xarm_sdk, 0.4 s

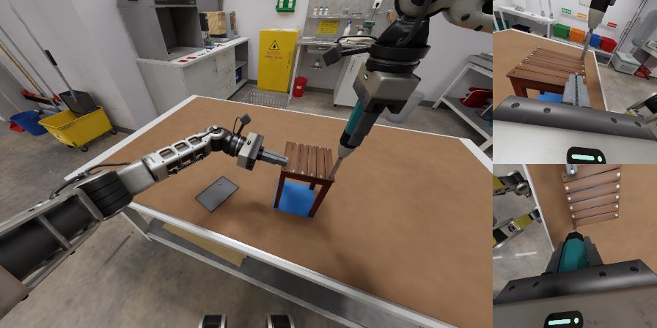R 408 -222 340, -1 -1 -100, 96 -27 0, 34. L 465 -104 211, -29 -94 -17, -96 29 0, 2. Base. Head 0 44. Camera 121 0 531, 72 0 -70, 0 -100 0
right.set_servo_cartesian([408.0, -221.9, 340.3, -179.9, 0.9, 74.2])
right.set_gripper_position(263)
left.set_servo_cartesian([464.7, -104.5, 211.4, 179.4, -80.2, -106.3])
left.set_gripper_position(13)
base.move(0.0, 0.0, 0.0)
head.move(-0.1, 44.1)

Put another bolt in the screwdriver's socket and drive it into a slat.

right.set_servo_cartesian([408.7, -221.9, 341.3, -179.9, 0.6, 74.1])
right.set_gripper_position(9)
left.set_servo_cartesian([464.8, -104.5, 208.6, 178.5, -79.9, -105.4])
left.set_gripper_position(0)
